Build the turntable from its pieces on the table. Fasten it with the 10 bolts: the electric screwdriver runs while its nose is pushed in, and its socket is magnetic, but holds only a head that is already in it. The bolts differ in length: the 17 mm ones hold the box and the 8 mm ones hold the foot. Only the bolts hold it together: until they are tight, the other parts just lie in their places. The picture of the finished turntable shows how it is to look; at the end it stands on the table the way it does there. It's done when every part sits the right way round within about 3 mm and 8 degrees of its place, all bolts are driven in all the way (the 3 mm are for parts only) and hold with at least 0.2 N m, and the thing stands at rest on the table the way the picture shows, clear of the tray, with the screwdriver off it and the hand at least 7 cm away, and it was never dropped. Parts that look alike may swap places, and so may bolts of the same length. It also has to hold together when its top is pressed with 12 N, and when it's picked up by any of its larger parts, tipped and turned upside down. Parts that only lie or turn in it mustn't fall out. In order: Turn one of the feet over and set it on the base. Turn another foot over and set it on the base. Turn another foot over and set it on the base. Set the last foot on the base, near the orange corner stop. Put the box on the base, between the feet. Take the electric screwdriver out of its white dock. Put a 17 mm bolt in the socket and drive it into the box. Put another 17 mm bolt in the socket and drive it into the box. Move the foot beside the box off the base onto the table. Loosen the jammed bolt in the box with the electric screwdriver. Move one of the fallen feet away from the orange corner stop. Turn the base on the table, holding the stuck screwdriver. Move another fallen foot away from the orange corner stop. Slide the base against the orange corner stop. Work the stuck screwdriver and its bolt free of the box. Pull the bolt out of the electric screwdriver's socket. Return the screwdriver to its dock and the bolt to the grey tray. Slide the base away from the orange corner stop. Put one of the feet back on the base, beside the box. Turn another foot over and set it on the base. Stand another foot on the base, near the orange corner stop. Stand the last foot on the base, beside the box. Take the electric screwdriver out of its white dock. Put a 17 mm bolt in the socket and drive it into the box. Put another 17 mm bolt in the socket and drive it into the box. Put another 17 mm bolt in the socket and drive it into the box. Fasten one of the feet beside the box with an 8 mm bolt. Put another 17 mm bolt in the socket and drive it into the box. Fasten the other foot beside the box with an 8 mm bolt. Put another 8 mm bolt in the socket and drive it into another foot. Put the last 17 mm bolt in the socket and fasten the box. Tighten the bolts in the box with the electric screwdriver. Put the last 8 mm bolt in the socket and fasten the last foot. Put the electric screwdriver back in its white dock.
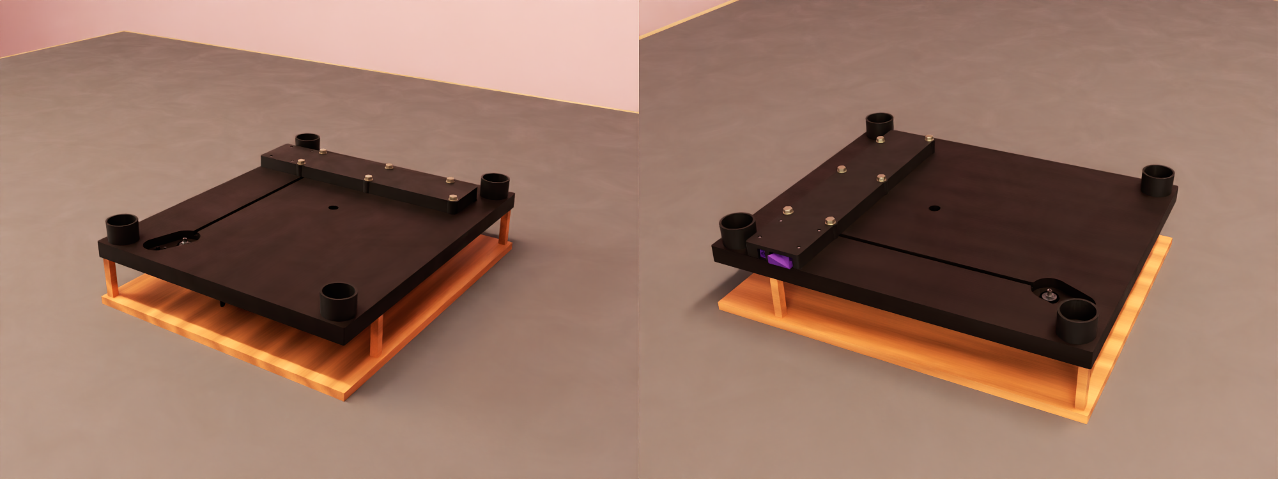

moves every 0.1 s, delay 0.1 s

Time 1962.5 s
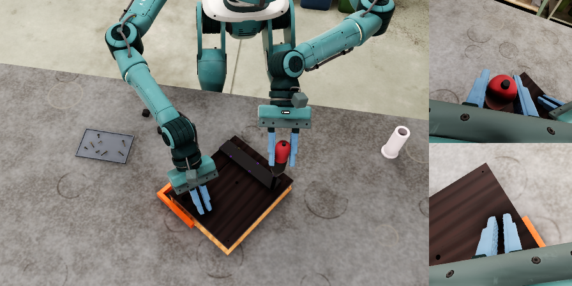C557 R497753363526580446411499455011e444702455 L540709368495561421400500506034e599682459

L518503498
L517503498501498501500
hold
hold
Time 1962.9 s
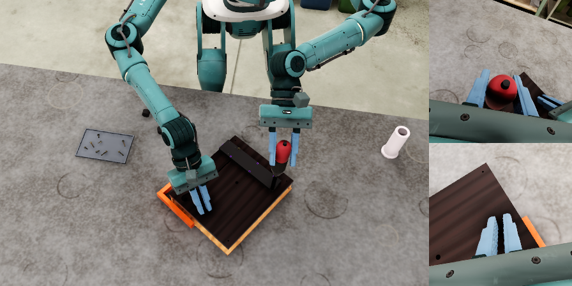C557 R497753363526580446411499455011e444702455 L540709368494561421400499506034e600682459

hold
hold
hold
hold
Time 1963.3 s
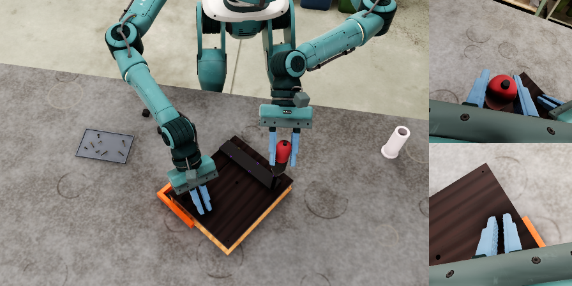C557 R497753363526580446411499455011e444702455 L540709368494561421400499506034e600682459

hold
hold
hold
hold
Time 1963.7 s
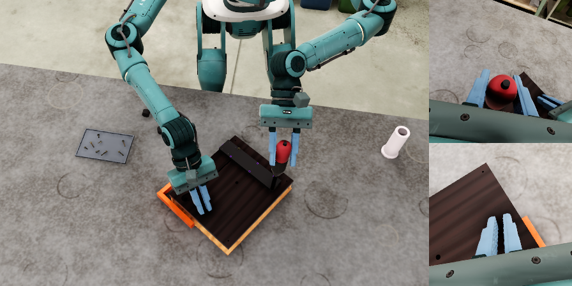C557 R497753363526580446411499455011e444702455 L540709368494561421400499506034e600682459

hold
hold
hold
hold
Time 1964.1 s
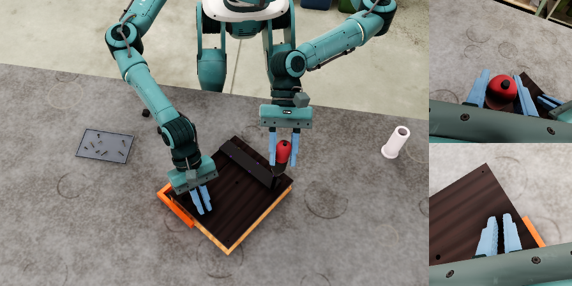C557 R497753363526580446411499455011e444702455 L540709368494561421400499506034e600682459

hold
hold
hold
hold
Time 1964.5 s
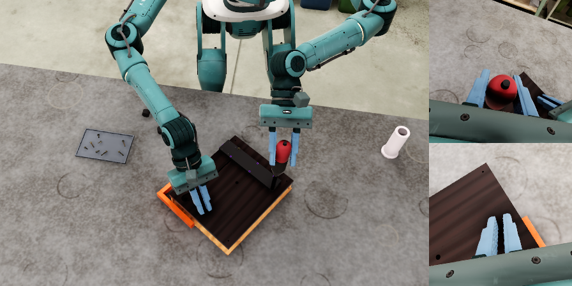C557 R497753363526580446411499455011e444702455 L540709368494561421400499506034e600682459

hold
L518503497
R493530500 L519503497501497501500
L520503498501497502500
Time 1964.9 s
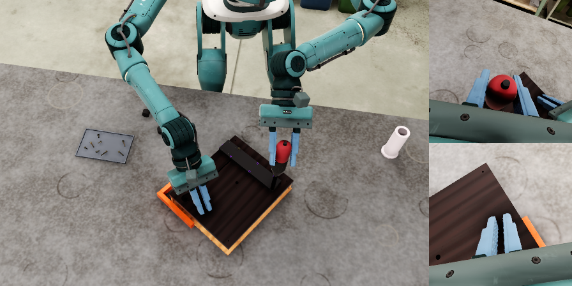C557 R497753363526580446411499455011e444702455 L540709368494561421400498506034e600682459

L521503498
hold
L520503497
hold
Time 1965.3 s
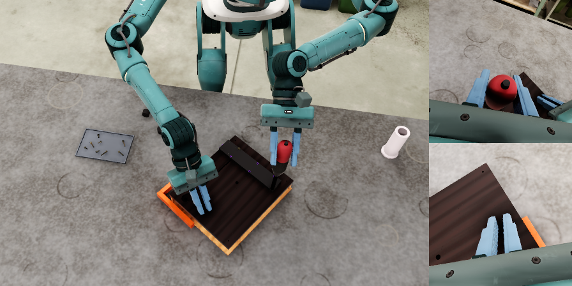C557 R497753363527580446411499455010e444702455 L540709368493560421400497506034e601682459

hold
hold
hold
hold
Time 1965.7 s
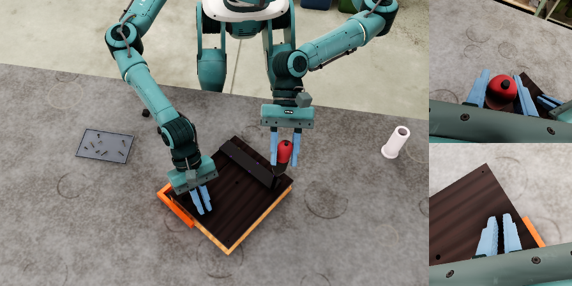C557 R497753363527580446411499455010e444702455 L541709368493560421400497506034e601682459

hold
hold
hold
hold
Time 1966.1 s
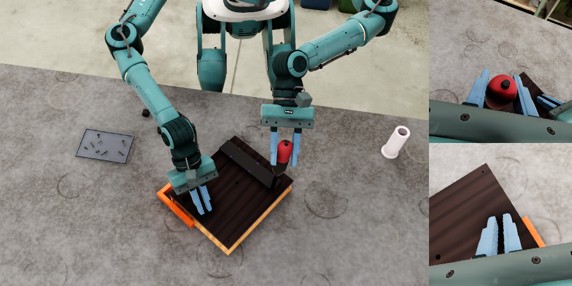C557 R497753363527580446411499455010e444702455 L541709368493560421400497506034e601682459

hold
R492530501
hold
hold
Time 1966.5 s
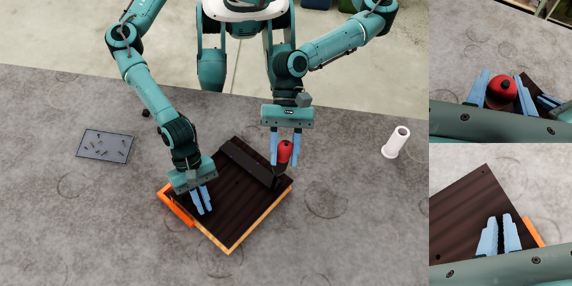C557 R497753363527579445411499455010e444702455 L541709368493561421400497506034e601682459

hold
hold
hold
hold
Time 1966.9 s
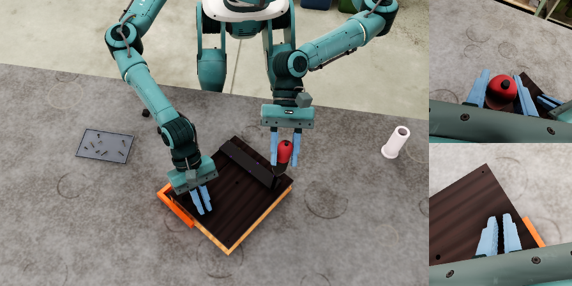C557 R497753363527579445411499455010e444702455 L541709368493561421400497506034e601682459

hold
hold
hold
hold
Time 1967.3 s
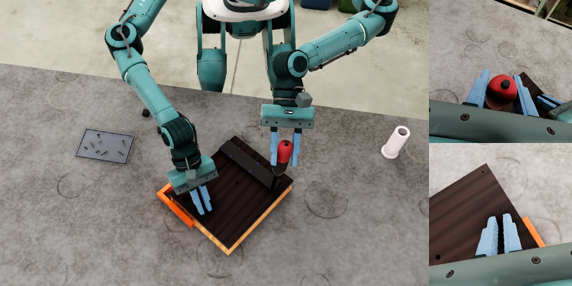C557 R497753363527579445411499455010e444702455 L541709368493561421400497506034e601682459

hold
hold
hold
hold
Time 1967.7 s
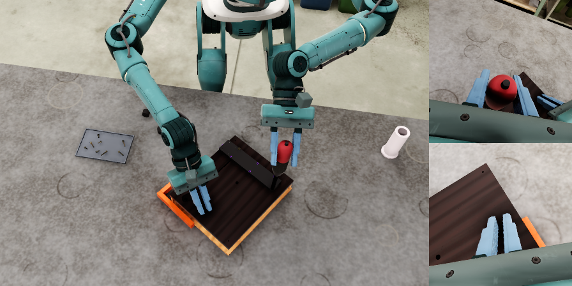C557 R497753363527579445411499455010e444702455 L541709368493561421400497506034e601682459

hold
hold
hold
hold
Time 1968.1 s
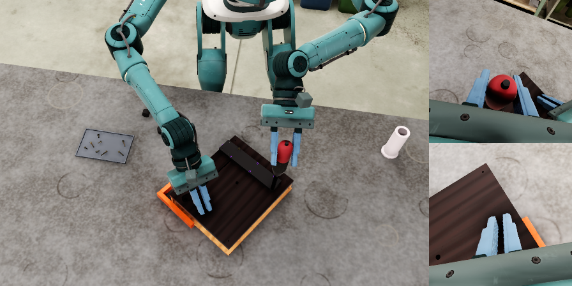C557 R497753363527579445411499455010e444702455 L541709368493561421400497506034e601682459

hold
hold
hold
hold
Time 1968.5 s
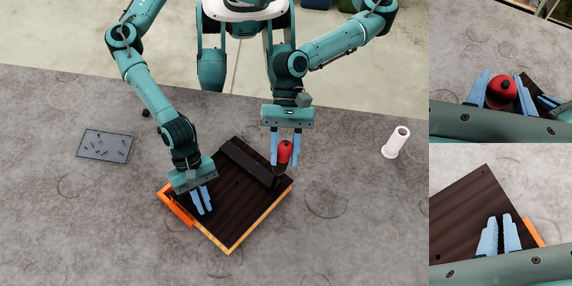C557 R497753363527579445411499455010e444702455 L541709368493561421400497506034e601682459

hold
hold
hold
R492530501
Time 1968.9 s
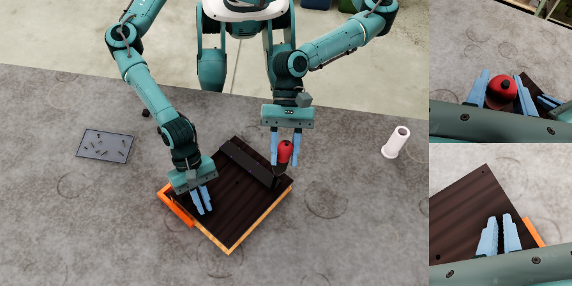C557 R497753363527579445411499455010e444702455 L541709368493561421400497506034e601682459

hold
hold
hold
hold
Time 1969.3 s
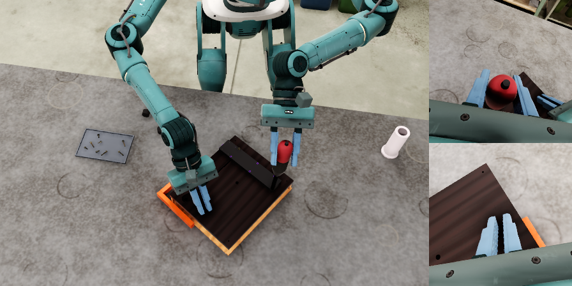C557 R497753363527579445411499455010e444702455 L541709368493561421400497506034e601682459

hold
hold
hold
hold
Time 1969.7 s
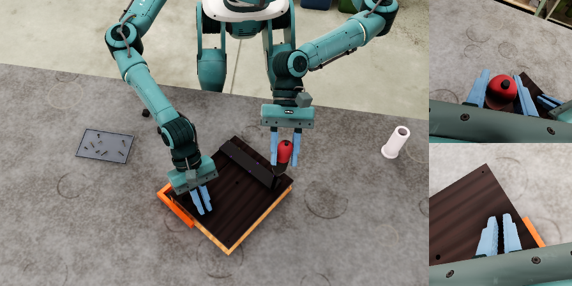C557 R497753363527579445411499455010e444702455 L541709368493561421400497506034e601682459

hold
hold
hold
hold
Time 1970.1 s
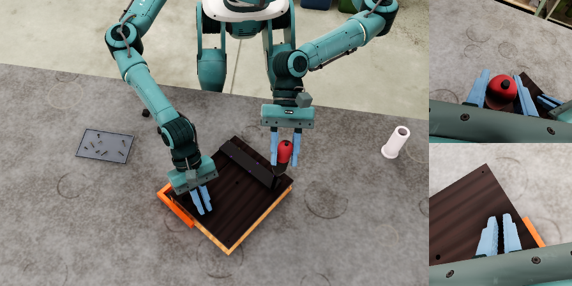C557 R497753363527579445411499455010e444702455 L541709368493561421400497506034e601682459

hold
hold
hold
hold
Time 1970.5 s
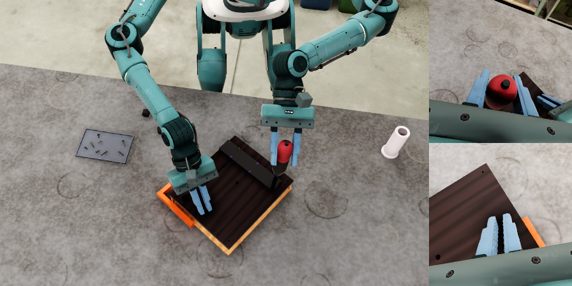C557 R497753363527579445411499455010e444702455 L541709368493561421400497506034e601682459

hold
hold
L520503498
L521503498
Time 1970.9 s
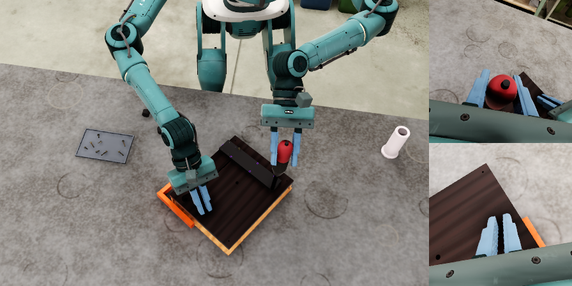C557 R497753363527579445411499455010e444702455 L541709368493561421400497506034e601682459

L522503498
hold
L522502497502497500500
hold
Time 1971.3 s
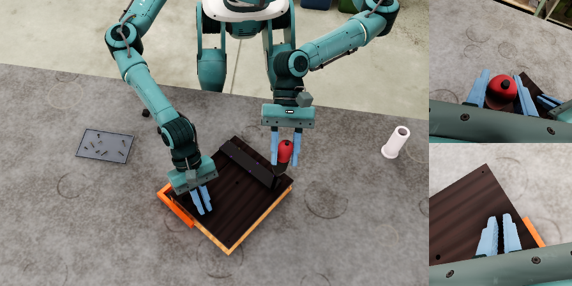C557 R497753363527579445411499455010e444702455 L541709368493560421400497507034e602682459

hold
hold
hold
hold
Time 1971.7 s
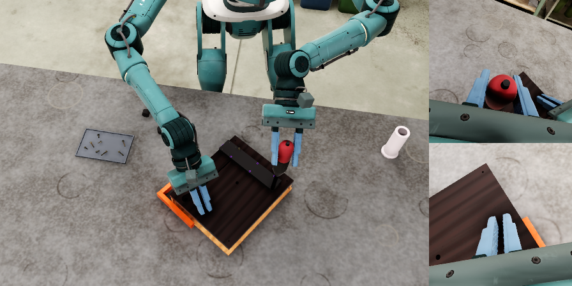C557 R497753363527579445411499455010e444702455 L541709368493561421400496507034e602682459

hold
hold
L521502498
hold
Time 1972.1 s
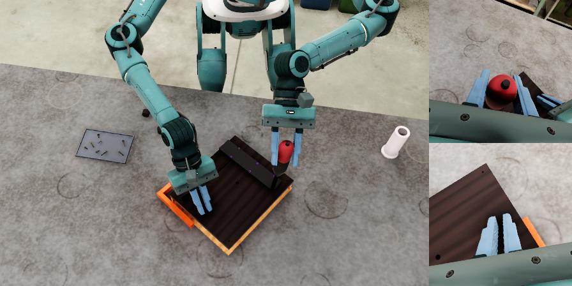C557 R497753363527579445411499455010e444702455 L541709368493561421400496507034e602682459

hold
hold
hold
hold
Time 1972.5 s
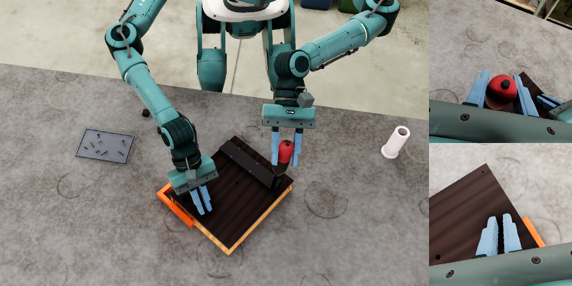C557 R497753363527579445411499455010e444702455 L541709368493561421400496507034e602682459

hold
hold
hold
hold
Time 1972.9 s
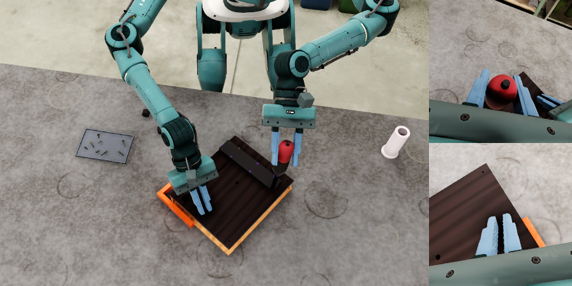C557 R497753363527579445411499455010e444702455 L541709368493561421400496507034e602682459

hold
hold
hold
R491530501 L521502498
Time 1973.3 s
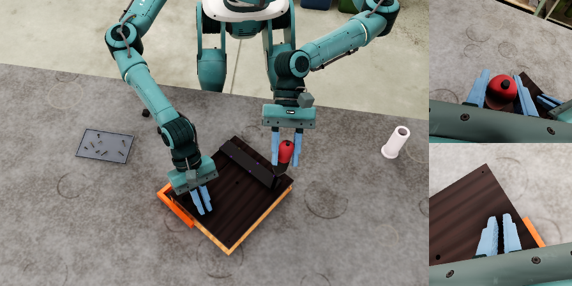C557 R497753363527579445411499455010e444702455 L541709368493561421400496506034e602682459

R491530500 L522502499501497500500
R490530500 L523502499
L524503499501497501500
L524503499
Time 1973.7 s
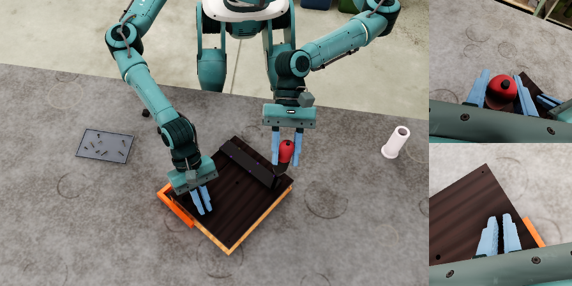C557 R497753363527579446411500455010e444702455 L541709368492560421400496507034e603683460

hold
L523503498501496500500
hold
hold
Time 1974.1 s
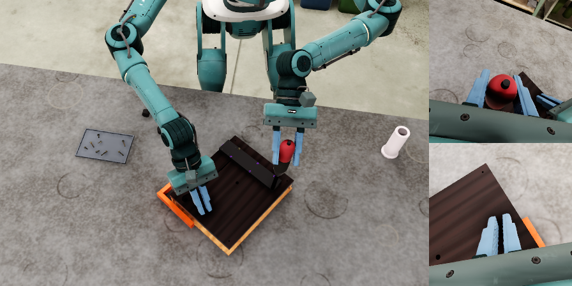C557 R497753363527579446411500455009e444702455 L542709368492560421400495507034e603683460

hold
hold
hold
L523503498
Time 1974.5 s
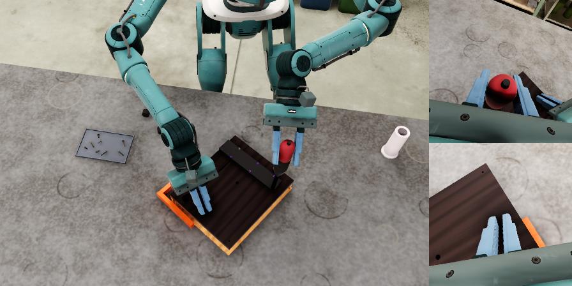C557 R497753363527579446411500455009e444702455 L542709368492560421400495507034e603683460

hold
hold
hold
hold
